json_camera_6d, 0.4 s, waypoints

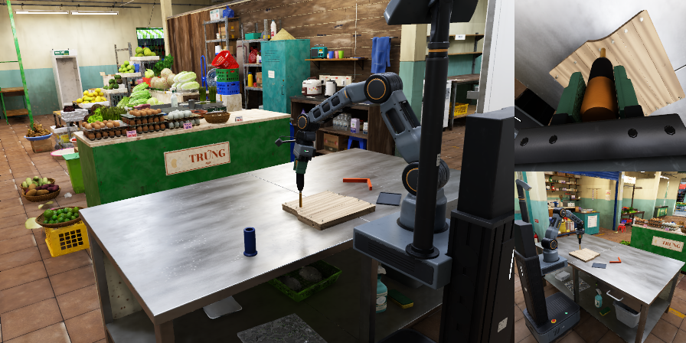R 168 -9 1627, -16 96 25, -14 -27 95, 33. Base. Camera 1415, -4 -96 -28
{"arm": {"position": [0.168, -0.009, 1.627], "rotation": [-0.977, -0.118, -0.176, -0.139, -0.271, 0.952], "gripper": 0.033}, "base": [0.000, 0.000, 0.000]}

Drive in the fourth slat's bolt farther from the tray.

{"arm": {"position": [0.163, -0.020, 1.648], "rotation": [-0.977, -0.118, -0.177, -0.140, -0.270, 0.953], "gripper": 0.000}, "base": [0.000, 0.000, 0.000]}
